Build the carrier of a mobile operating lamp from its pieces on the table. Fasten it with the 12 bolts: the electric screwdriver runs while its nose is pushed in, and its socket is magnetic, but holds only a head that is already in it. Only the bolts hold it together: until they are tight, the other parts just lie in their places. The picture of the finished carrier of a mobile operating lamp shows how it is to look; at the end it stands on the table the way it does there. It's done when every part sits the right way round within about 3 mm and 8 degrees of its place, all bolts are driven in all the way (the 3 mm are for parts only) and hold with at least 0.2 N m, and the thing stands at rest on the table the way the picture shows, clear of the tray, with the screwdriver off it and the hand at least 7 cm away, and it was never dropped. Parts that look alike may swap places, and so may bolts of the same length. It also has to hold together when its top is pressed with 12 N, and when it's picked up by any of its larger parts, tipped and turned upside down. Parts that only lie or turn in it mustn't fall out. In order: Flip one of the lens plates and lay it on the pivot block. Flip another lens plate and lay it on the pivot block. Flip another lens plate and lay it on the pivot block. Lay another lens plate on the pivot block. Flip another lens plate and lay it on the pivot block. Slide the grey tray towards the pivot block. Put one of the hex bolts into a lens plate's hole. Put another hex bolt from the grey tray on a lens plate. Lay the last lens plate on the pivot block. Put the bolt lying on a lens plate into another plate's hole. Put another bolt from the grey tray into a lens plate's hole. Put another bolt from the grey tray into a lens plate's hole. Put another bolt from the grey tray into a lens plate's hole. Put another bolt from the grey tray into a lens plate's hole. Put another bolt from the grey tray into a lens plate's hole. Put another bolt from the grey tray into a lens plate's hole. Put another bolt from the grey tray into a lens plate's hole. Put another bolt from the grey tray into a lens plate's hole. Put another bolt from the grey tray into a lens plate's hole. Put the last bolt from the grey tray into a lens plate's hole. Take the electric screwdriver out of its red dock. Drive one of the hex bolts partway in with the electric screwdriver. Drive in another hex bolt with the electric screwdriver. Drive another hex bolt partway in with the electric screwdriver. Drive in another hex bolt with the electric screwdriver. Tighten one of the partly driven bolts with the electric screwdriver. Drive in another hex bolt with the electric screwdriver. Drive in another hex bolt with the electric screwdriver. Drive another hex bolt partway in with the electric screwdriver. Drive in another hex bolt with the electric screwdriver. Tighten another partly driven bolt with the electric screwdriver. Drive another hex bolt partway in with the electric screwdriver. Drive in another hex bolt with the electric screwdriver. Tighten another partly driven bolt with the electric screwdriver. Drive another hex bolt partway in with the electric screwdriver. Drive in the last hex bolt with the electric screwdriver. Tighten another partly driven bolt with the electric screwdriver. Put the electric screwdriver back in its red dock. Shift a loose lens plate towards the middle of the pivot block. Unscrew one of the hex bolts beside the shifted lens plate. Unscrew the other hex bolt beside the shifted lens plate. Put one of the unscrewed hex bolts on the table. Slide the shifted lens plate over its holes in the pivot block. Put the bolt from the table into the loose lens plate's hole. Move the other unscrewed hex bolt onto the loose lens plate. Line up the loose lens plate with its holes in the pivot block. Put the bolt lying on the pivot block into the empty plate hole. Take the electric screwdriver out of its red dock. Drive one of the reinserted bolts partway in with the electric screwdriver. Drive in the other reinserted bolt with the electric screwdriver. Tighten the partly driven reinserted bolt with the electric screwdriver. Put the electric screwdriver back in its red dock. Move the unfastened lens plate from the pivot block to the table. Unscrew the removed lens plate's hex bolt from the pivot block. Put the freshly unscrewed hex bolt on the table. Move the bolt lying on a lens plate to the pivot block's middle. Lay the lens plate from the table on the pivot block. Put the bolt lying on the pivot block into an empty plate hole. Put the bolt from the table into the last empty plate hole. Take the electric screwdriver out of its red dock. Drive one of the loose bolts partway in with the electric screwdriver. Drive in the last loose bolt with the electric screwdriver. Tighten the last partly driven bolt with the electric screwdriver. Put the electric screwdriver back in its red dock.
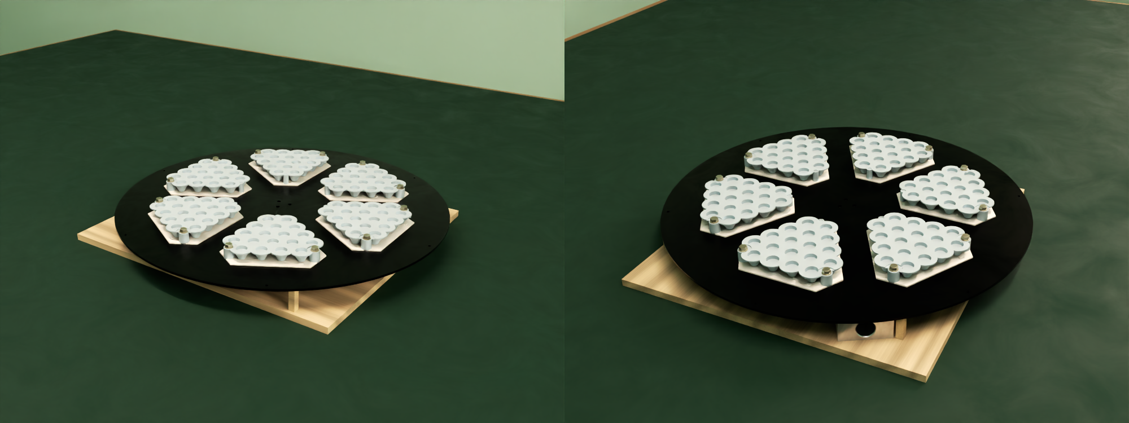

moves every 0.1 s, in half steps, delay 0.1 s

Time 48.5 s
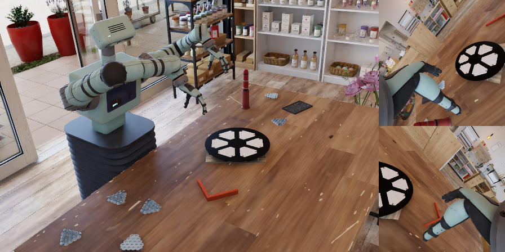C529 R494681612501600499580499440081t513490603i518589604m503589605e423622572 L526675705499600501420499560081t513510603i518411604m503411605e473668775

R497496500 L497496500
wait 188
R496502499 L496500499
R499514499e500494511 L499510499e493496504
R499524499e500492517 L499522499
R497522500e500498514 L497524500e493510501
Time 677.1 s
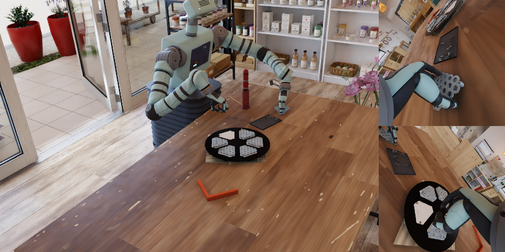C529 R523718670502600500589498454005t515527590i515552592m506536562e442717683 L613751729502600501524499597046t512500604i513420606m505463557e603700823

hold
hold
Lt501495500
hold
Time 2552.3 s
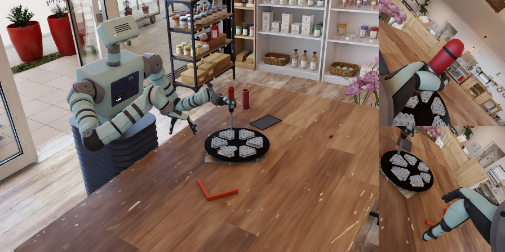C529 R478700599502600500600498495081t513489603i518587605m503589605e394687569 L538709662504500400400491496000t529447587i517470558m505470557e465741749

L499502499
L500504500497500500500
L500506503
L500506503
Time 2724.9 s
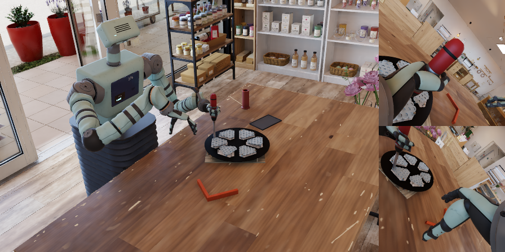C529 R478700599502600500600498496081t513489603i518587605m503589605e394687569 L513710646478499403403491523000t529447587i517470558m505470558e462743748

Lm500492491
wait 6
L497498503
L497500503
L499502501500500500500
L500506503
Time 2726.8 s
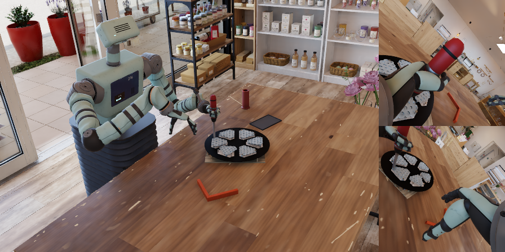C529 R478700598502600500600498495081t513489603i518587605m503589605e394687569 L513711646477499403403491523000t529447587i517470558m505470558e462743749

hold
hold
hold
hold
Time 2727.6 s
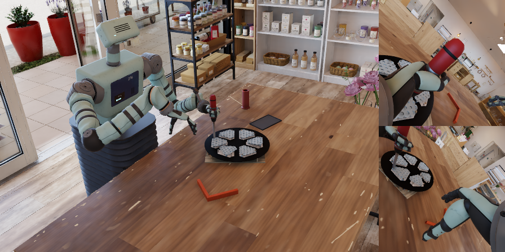C529 R478700598502600500600498495081t513489603i518587605m503589605e394687569 L513711646478499402403491522000t529447587i517470558m504470557e462743748

L500488503500500500500
L496484501
L496484501
L499486501
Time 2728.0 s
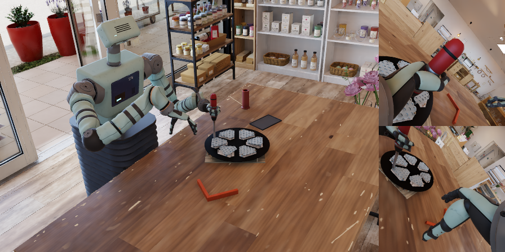C529 R478700599502600500600498496081t513489603i518587605m503589605e394687569 L513709646478499402403491522000t529447587i516470558m505470557e462743747

L499488501
L499488501
hold
hold
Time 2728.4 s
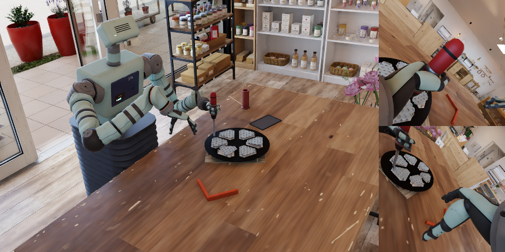C529 R478700599502600500600498495081t513489603i518587605m503589605e394687569 L513707646478499402403491522000t529447587i516470558m505470557e463743747

hold
hold
Lm500492491
hold
hold
hold
hold
hold
hold
hold
Li502492488
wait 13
Li501492489
hold
hold
hold
hold
hold
hold
hold
hold
Lm500491492
hold
hold
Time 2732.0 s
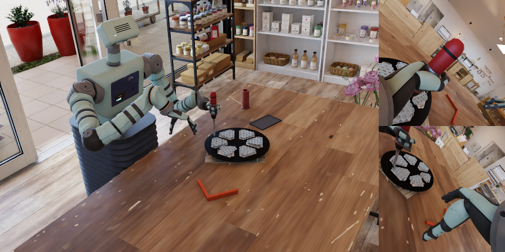C529 R478700599502600500600498495081t513489603i518587605m503589605e394687569 L513707646478499402403491522000t529447587i517470558m504470558e463743747

hold
hold
hold
Lm501492491
hold
hold
hold
Lm500492491
hold
hold
hold
hold
hold
hold
hold
hold
hold
hold
hold
hold
hold
Lm500492490
hold
hold
hold
hold
hold
hold
hold
Lm500492491
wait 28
Lm501491492
hold
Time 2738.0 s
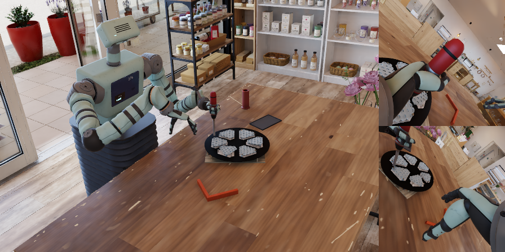C529 R478700599502600500600498495081t513489603i518587605m503589605e394687569 L513707646478499402403491522000t529447587i517470558m505470557e463743747

hold
hold
Lm500492491
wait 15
Lm500492490
hold
hold
hold
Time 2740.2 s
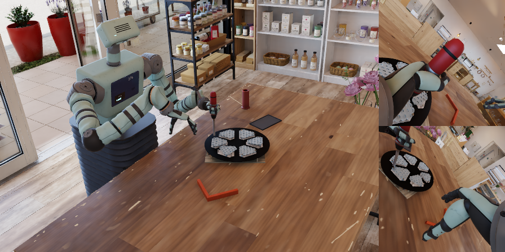C529 R478700599502600500600498495081t513489603i518587605m503589605e394687569 L513707646478499402403491522000t529447587i517470558m504470557e463743747

hold
hold
hold
hold
hold
hold
Lm500492491
hold
hold
hold
hold
hold
hold
Li502492488
hold
hold
Li501492488
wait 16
Li501492489
hold
hold
hold
Lm501491492
Li502492489
hold
hold
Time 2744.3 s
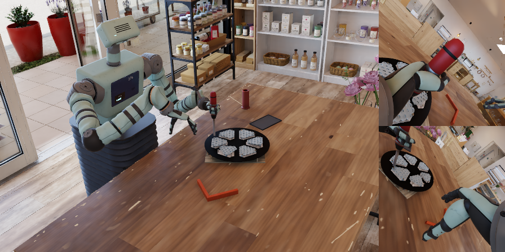C529 R478700599502600500600498495081t513489603i518587605m503589605e394687569 L513707646478499402403491522000t529447587i517470558m505470558e463743747

hold
Lm500492491
hold
hold
hold
hold
hold
Lm500492491
Li501492488
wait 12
Lm500492490
hold
hold
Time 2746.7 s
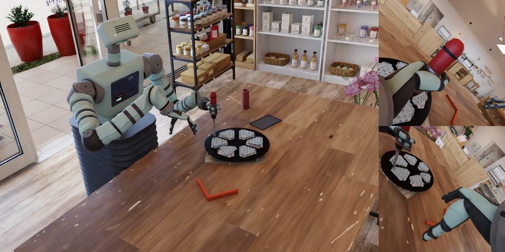C529 R478700599502600500600498495081t513489603i518587605m503589605e394687569 L513707646478499402403491522000t529447587i517470558m505470557e463743747

hold
hold
hold
Li501492489
Lm500492491
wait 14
Li502492489
hold
hold
hold
Lm501491492
hold
hold
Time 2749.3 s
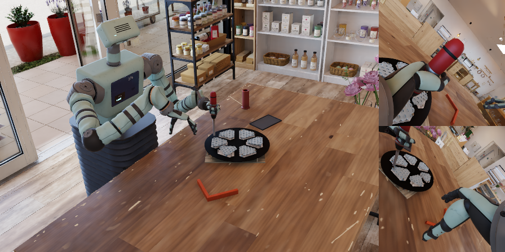C529 R478700599502600500600498495081t513489603i518587605m503589605e394687569 L513707646478499402403491522000t529447587i517470558m505470558e463743747

hold
Li501492489
hold
Lm500492491
hold
hold
hold
hold
Lm500492491
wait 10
Lm500492490
hold
hold
hold
hold
hold
hold
hold
hold
Li501492488m500492491
hold
hold
hold
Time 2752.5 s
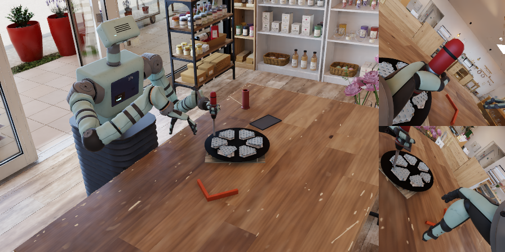C529 R478700599502600500600498495081t513489603i518587605m503589605e394687569 L513707646478499402403491522000t529447586i516470558m504470557e463743747

hold
hold
Lt499497498
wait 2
Lt499496497
L497494500i502492489
L497490500
L499482501t499498499
L499470501
L497456503t500499500
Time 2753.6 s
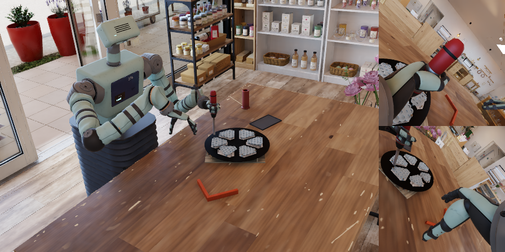C529 R478700599502600500600498495081t513489603i518587605m503589605e394687569 L513704646478499402403491522000t529447586i517470558m504470557e464742745

L497438503m501492491
L501424504
L513428516t499498499
L524440530500498500500i501492489
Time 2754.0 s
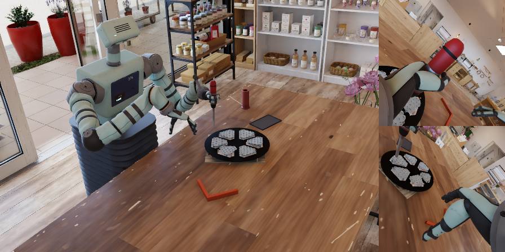C529 R478700598502600500600498495081t513489603i518587605m503589605e394687569 L514690648478499402403491522000t530447587i517470558m505470557e473739741

L542460546500496500500
L559478557
L567484563500496500500
L571482564501494499500
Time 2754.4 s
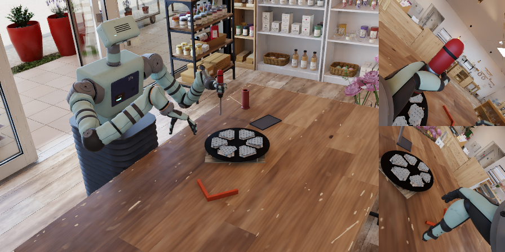C529 R478700599502600500600498496081t513489603i518587605m503589605e394687569 L527684659480499402402490520000t530447587i517470558m505470557e481733751

L570482563501494499500
L567484563499494499500
L566488564499494499500
L560490561m500491491e511474534
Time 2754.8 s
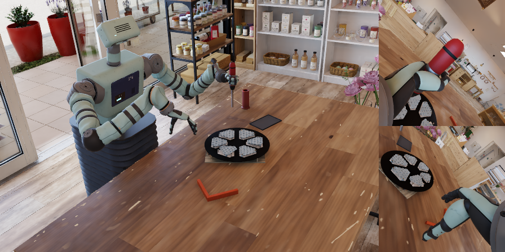C529 R478700599502600500600498496081t513489603i518587605m503589605e394687569 L543681674484498401402491516000t530447587i517470558m505470557e485725763

L545490549501496499500
L528492531
L511494514
hold
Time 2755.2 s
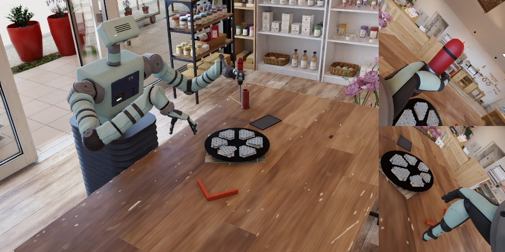C529 R479700599502600500600498496081t513489603i518587605m503589605e394687569 L550681681486499401401491514000t530447587i517470558m505470557e486722767

hold
hold
Lm499491492
hold
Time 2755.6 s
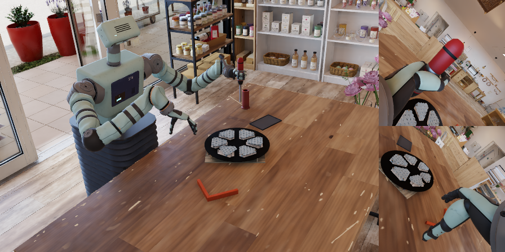C529 R479700599502600500600498496081t513489603i518587605m503589605e394687569 L550681681486499401401491514000t530447587i517470558m505470557e486722767

hold
B501505500
B502513500
B502522500
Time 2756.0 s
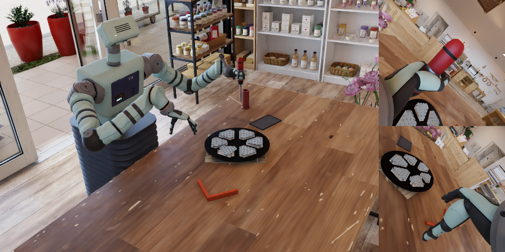C529 R480700600502600500600498495081t513489603i518587605m503589605e396687571 L551680682486499401401492514000t530447587i517470558m504470558e488722768

Lm501492491 B503531500
B505538500
B506545500
L500498500501500501500 B506552499
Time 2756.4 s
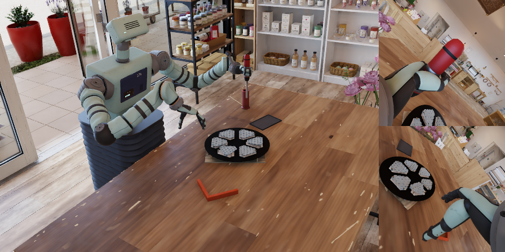C529 R492700612502600500600498496081t513489603i518587605m503589605e408687583 L563680695486499401401492514000t530447587i517470558m505470558e499722780

L500496503 B506557499
B507561500
B508564500
B508567500
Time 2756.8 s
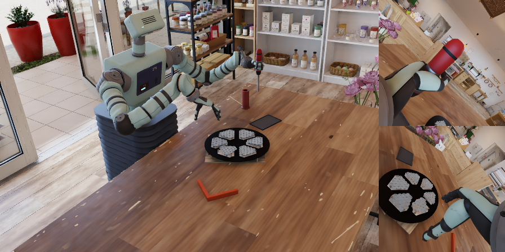C529 R510700632502600500600498495081t513489603i518587605m503589605e426687603 L582680714486499401401491514000t530447587i517470558m505470558e518722800

B508568500
B508568500
B508566500
B508563500
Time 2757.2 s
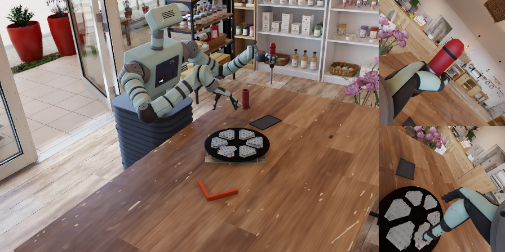C529 R532700654502600500600498495081t513489603i518587605m503589605e448687624 L604681736486499401401491514000t530447587i517470558m505470558e539722822

B507560500
B506556499
B506550499
B506543500
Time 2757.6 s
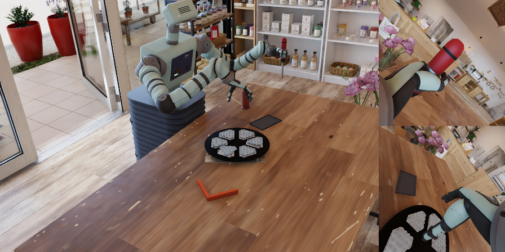C529 R549700672502600500600498495081t513489603i518587605m503589605e465687642 L621681754486499401402491515000t530447587i517470558m505470558e557722839

B504536500
B503529500
B503520500
B502511500
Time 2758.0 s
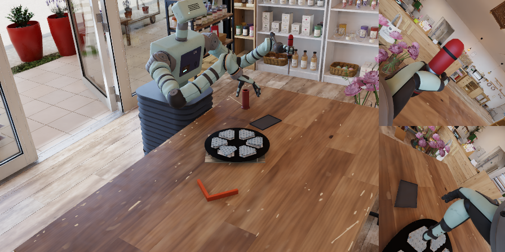C529 R559700681502600500600498495081t513489603i518587605m503589605e474687652 L631681764486499401402491515000t530447587i517470558m505470558e567722849

hold
hold
hold
hold
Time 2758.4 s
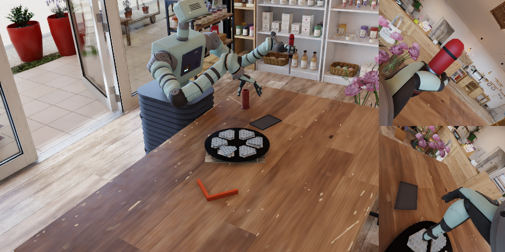C529 R559700681502600500600498495081t513489603i518587605m503589605e475687652 L631680763486499401401491514000t530447587i517470558m505470558e567722850

hold
Lm500492490
hold
hold
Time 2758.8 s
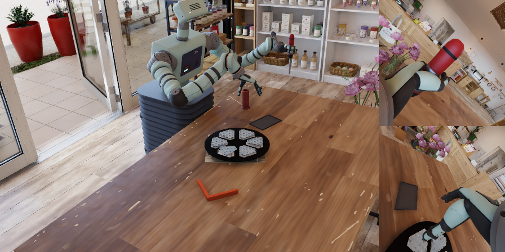C529 R559700682502600500600498495081t513489603i518587605m503589605e475687652 L631681764486499401401491514000t530447587i517470558m505470557e567722850

hold
hold
hold
Lm500492491
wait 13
Lm500491492
hold
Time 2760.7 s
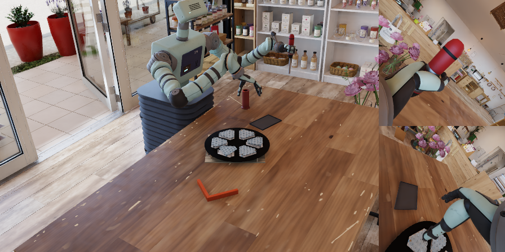C529 R559700681502600500600498495081t513489603i518587605m503589605e475687652 L631681764486499401401491514000t530447587i517470558m505470557e567722850

hold
hold
hold
hold
hold
Lm500492491
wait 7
Li501491490
hold
hold
hold
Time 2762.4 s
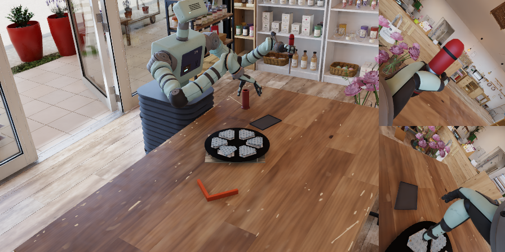C529 R559700681502600500600498495081t513489603i518587605m503589605e475687652 L631681764486499401401491514000t529446586i516469558m504470558e567722850

hold
Lt499497498i501492489
hold
Lt499496498
hold
Lt499496498
Li502492489m501492491
Lt499496497
Lt499497498
Lt499498499
Lt499499499
R496498499500504500500
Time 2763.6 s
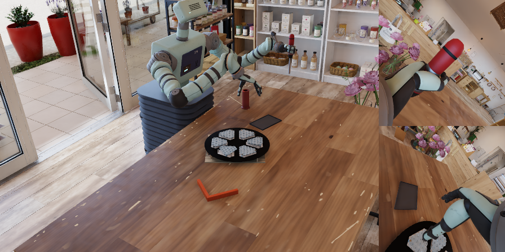C529 R559700681502600500600498495081t513489603i518587605m503589605e475687652 L631681764486499401401491514000t529446586i517470558m505470558e567722850

R493502493500508500500
R489506483500516500500
R485512473500526500500 Lm500492490
R481516469499532499500
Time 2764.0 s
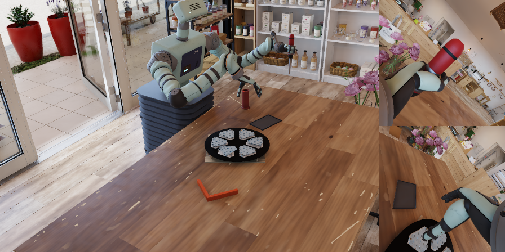C529 R558701679502600500599498485081t513489603i518587605m503589605e472686652 L631681764486499401401491514000t529447586i517470558m505470558e567722850

R478518469499536499500
R478518469500536500500 Li501492489
R478516469500536500500 Lm499492491
R478516469499536499500
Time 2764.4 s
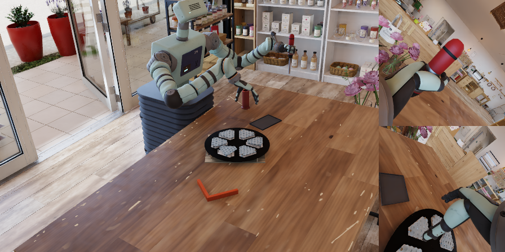C529 R554706672502600499591498459081t513489603i518587605m503589605e468686650 L631681764486499401401491514000t529447586i517470558m505470557e567722850

R476516467500536500500
R476518470500534500500
R475518471499534499500
R475520471500536500500
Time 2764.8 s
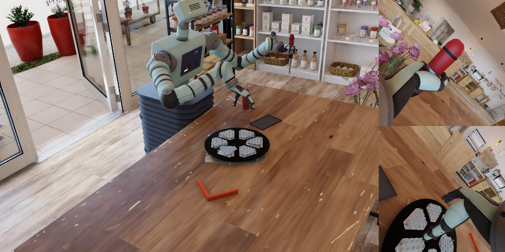C529 R550711665502600498577497436081t513489603i518587605m503589605e464686649 L631681764486499401401491514000t529447586i516470558m504470557e567722850

R478520471500536500500 Lm501492491
R478518469499536501500e499508501
R476516467499536501500
R476518467500536500500
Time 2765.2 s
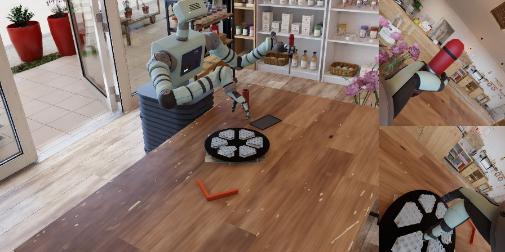C529 R546716658502600498556497417081t513489603i518587605m503589605e463686649 L631681764486499401401491514000t529447586i517470558m505470557e567722850

R478518466499534499500
R476518464497534500500
R472520463499536501500
R469524457500536500500
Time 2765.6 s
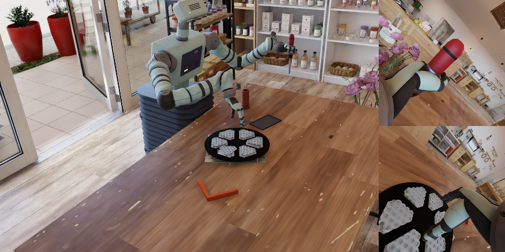C529 R541720649501600497531497405081t513489603i518587605m503589605e461686649 L631681764486499401401491514000t529447586i517470558m505470557e567722850

R468530453500536500500
R467532452499536499500
R465532450499536499500
R468530450500534500500
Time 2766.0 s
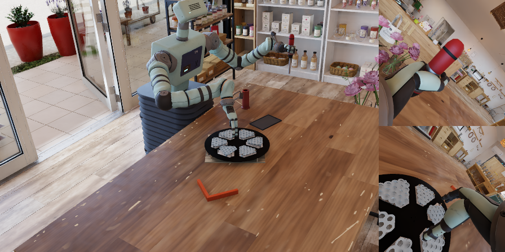C529 R535728638501600497504497400081t513489603i518587605m503589605e458687649 L631681764486499401401491514000t529447586i517470558m505470557e567722850

R471528453500532500500
R475522463497526500500
R483514477497518500500
R489506489500510500500
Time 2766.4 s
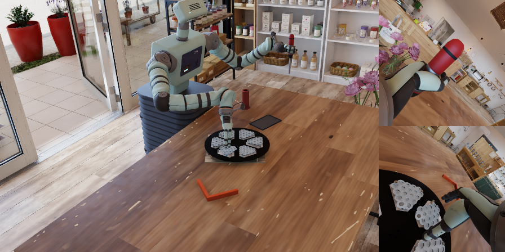C529 R530734628500600496481496402081t513489603i518587605m503589605e457689649 L631681764486499401401491514000t529447586i517470558m505470557e567722850

R494500497500504500500
hold
hold
hold
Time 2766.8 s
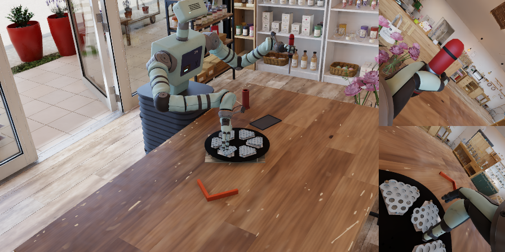C529 R529735627500600496478496402081t513489603i518587605m503589605e457689649 L631681764486499401401491514000t529447586i517470558m505470557e567722850

hold
hold
Lm500491492
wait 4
Li502492488
Lm500492491
hold
hold
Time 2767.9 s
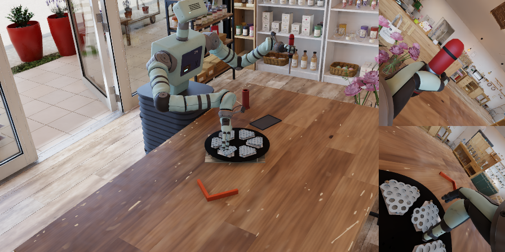C529 R529735627500600496478496402081t513489603i518587605m503589605e457689649 L631681764486499401401491514000t529447586i517470558m505470558e567722850

hold
hold
hold
hold
hold
Li501492489
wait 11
Lm500492490
hold
hold
hold
hold
hold
Lm500492491
hold
hold
R499500501t500502501i500499500m500498500
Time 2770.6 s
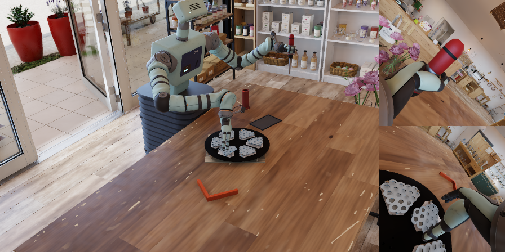C529 R529735627500600496478496402081t513489603i518587605m503589605e457689649 L631681764486499401401491514000t529447586i517470558m504470557e567722850

R499502501
R500506503
R500512503
R499512501i500504499
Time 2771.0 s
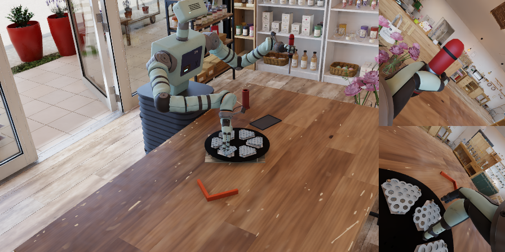C529 R530737628500600497478497402081t513491604i517583606m503587605e458690649 L631681764486499401401491514000t529447586i517470558m504470557e567722850

R497510500
hold
hold
hold
